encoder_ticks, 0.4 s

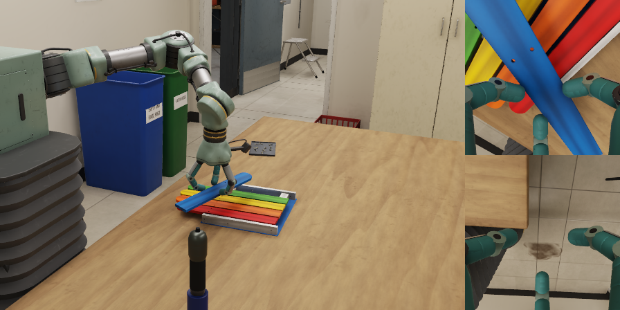R joints 144 81 -121 119 -122 134 -75, 330 -431 1049, 0 1 -100, -45 -89 -1, 64, tips 0 -39 142, 35 20 142, -35 20 142. L joints 106 58 -124 109 -114 86 5, 439 358 846, -5 7 -100, 95 -30 -7, 43, tips 0 32 134, 23 -16 132, -23 -16 132. Torso joints 318. Base. Camera 962 -856 1421, -34 88 -34, 93 37 2
3687,2970,676,3401,665,3577,1197,64,0,-39,142,35,20,142,-35,20,142,3255,2709,635,3284,752,3028,2106,43,0,32,134,23,-16,132,-23,-16,132,318,0,0,2048

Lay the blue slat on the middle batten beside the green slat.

3691,2968,677,3398,664,3583,1193,64,0,-40,142,35,21,142,-35,20,142,3230,2768,655,3178,740,3044,2468,29,0,27,132,22,-13,131,-21,-13,131,315,0,0,2048
